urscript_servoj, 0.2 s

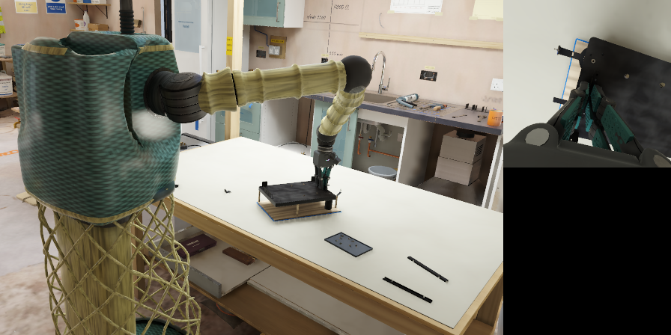R joints 107 48 40 95 101 53 -17, 746 -381 98, -1 0 -100, -83 56 1, 8. Torso joints 753. Base. Camera -908 -1123 800, 78 52 -34, 57 -82 4
servoj([1.8630, 0.8389, 0.6960, 1.6617, 1.7554, 0.9212, -0.3019])
rq_move(237)
set_torso([0.753])
set_base([0.000, 0.000, 0.0000])

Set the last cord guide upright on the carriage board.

servoj([1.8756, 0.8431, 0.6950, 1.6714, 1.7564, 0.9305, -0.2991])
rq_move(235)
set_base([0.000, 0.000, 0.0002])
